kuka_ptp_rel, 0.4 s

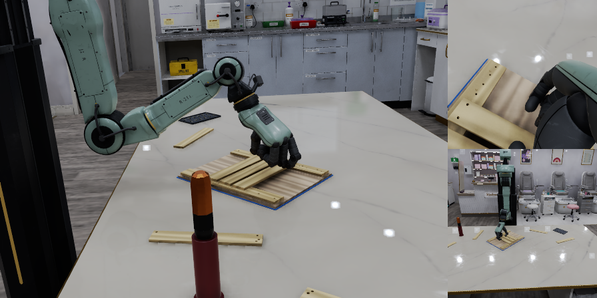R joints 1 -1 121 -11 -94 43, 528 -21 42, 0 25 -97, 71 -68 -18, 29, tips 22 23 129, 22 90 130, 8 52 90, -13 48 79. Torso joints 597. Base. Camera 398 -1089 445, 0 95 -32, 100 -2 -5

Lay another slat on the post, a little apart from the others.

PTP_REL {A1 -0.07, A2 0.38, A3 0.20, A4 -0.04, A5 -0.57, A6 -0.06}
